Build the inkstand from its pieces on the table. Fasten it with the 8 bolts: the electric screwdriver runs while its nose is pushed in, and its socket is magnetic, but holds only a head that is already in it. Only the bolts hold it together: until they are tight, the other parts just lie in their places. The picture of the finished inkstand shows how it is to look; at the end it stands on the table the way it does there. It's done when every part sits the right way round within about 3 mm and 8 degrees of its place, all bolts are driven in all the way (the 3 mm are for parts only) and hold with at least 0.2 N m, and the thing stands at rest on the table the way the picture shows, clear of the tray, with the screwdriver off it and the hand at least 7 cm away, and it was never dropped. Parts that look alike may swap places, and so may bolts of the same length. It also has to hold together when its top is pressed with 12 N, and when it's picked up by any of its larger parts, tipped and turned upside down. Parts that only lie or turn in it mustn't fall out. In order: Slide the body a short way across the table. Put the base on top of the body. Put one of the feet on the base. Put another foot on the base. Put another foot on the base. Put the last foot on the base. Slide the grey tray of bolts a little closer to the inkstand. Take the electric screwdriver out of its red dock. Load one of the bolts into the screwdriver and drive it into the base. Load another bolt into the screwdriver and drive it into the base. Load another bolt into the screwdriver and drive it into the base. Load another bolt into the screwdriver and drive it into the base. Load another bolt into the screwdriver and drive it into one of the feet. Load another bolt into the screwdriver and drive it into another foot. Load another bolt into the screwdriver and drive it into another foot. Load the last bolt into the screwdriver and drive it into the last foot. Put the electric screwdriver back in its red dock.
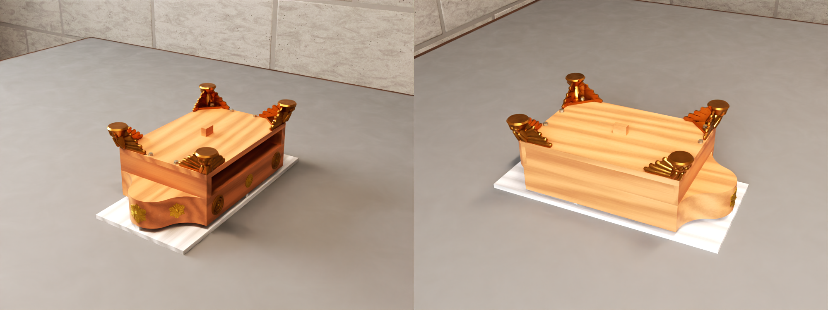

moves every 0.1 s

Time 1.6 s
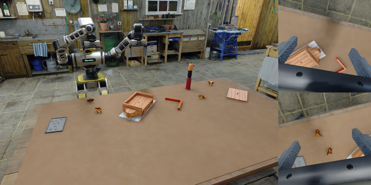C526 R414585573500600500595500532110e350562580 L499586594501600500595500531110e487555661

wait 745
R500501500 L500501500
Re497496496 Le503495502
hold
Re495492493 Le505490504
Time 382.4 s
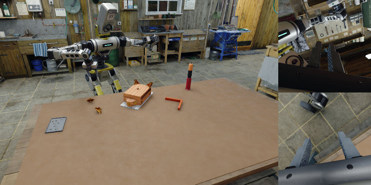C526 R403626588506594535599499485056e332579588 L491570644409509459531450419015e527588741

R495500500500501500500 L497500496 B569495421
B567495423
R500500500 L500500501 B563495426
R503500499500499500500 L501499502500499500500 B559496431
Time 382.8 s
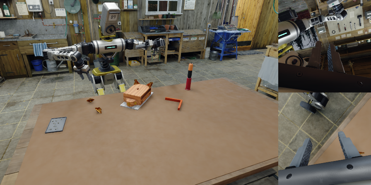C526 R394626568514594532593499463056e324579586 L493570602402510482511450414015e551588687

R505500498500498500500 L503499504500498500500 B554497438
R508500497500497500500 L505500507500497500500 B547498447
R510500496500497500500 L507500508500497500500 B538498456
R512500496500496500500 L508499509500496500500 B529499466
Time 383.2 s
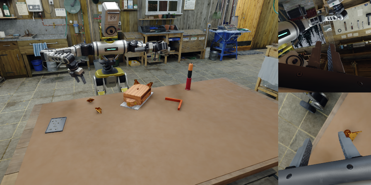C526 R390626554517594531588499453056e322579580 L492570577401510493502451413015e561588651

R513500495500496500500 L509500510500496500500 B520500476
R515499494500496500500 L511500511499495501500 B510500488
R516499494500495500500e513498483 L512500512499495500500
R514499495499495500500 L510499511500496500500e502491522
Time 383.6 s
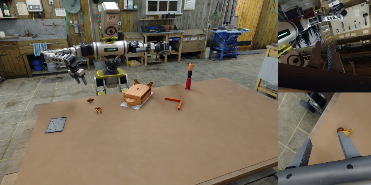C526 R395626549516594532590499456056e326580573 L496570576401509489505450414015e563586649

R510500496 L507499507500497500500
R505501498500499500500 L504500502
R502501500 L501501501
R501500500
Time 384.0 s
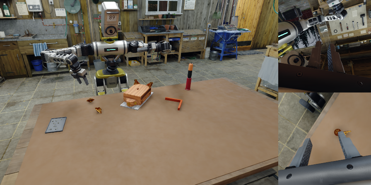C526 R397626548516594532591499458056e328579571 L497570578401509487507450414015e564584654

hold
hold
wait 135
R500501499500500500504
R501505496497500501500
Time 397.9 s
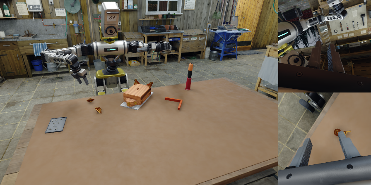C526 R397626548516594531591499458059e328579570 L497570578401509487507450414015e564584653

R502510492494500503500
R505518485490501505500
R507526478487502507503
R507529475485502508500
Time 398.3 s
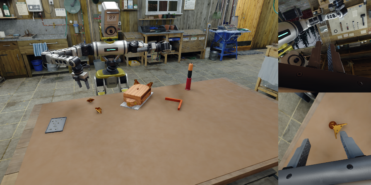C526 R399634542509598518590500457063e331580568 L497570578401509487507450414015e564584653

R507527476485501507500
R505520482488501505500
R503512488492501504500
R501506495496500502500
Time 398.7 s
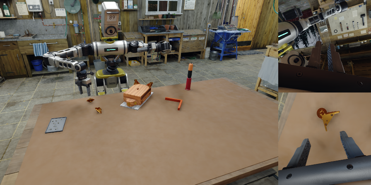C526 R401643534501600501589500455063e335583564 L497570577401509487507450414015e564584653

R500502498498500500500
R500500500
hold
hold
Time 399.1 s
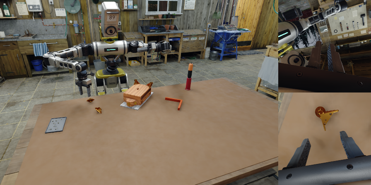C526 R401643533501600500589499455063e335583564 L497570578401509487507450414015e564584653

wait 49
R500500500500500500495
R500503500
R500506500500500501485
R501509501
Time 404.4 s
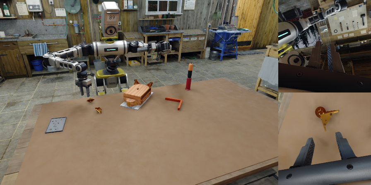C526 R401644533500600500589500455043e336583564 L497570578401509487507450414015e564584653

R501511501500499500484
R501514501
R501516501500499500491
R501516500500499500500
